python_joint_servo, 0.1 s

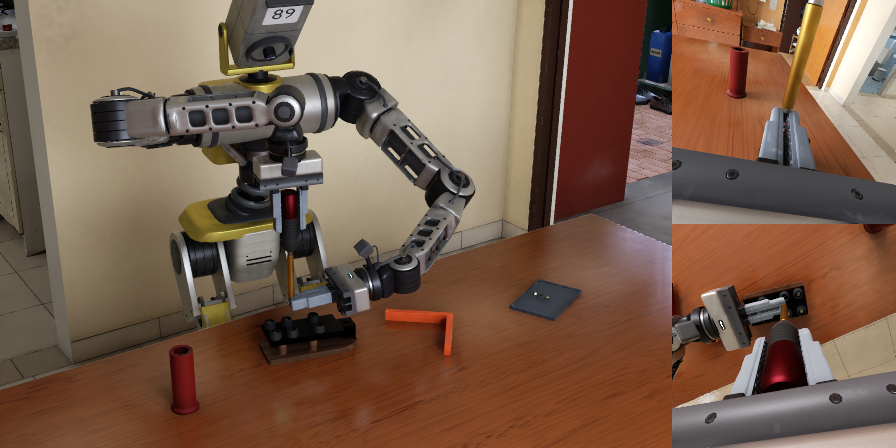R joints 109 29 -93 92 -73 95 70, 450 -99 267, 0 1 -100, -11 -99 -1, 32. L joints 55 24 -77 76 -29 45 -98, 449 -89 110, -11 -99 -12, -99 11 0, 4. Torso joints 360. Base. Camera 1903 -668 916, -84 38 -39, 41 91 0
right.servo_j([1.909, 0.502, -1.629, 1.605, -1.268, 1.660, 1.216])
right.gripper.move(0.032)
left.servo_j([0.958, 0.420, -1.351, 1.327, -0.512, 0.783, -1.709])
left.gripper.move(0.004)
torso.move(0.360)
base.move(0.000, 0.000, 0.000)

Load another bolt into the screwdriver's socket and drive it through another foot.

right.servo_j([1.903, 0.502, -1.634, 1.609, -1.274, 1.655, 1.219])
right.gripper.move(0.022)
left.servo_j([0.956, 0.419, -1.346, 1.329, -0.506, 0.783, -1.711])
left.gripper.move(0.006)
